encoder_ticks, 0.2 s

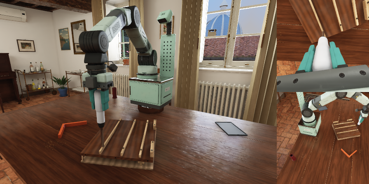R joints -13 51 3 69 -3 61 2, 581 121 223, -2 -1 -100, -24 97 0, 34. Camera 928 534 406, -80 -55 -24, -57 82 -1
1901,2633,2081,2838,2019,2739,2070,34

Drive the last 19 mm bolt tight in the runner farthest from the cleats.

1900,2637,2081,2842,2018,2729,2071,0
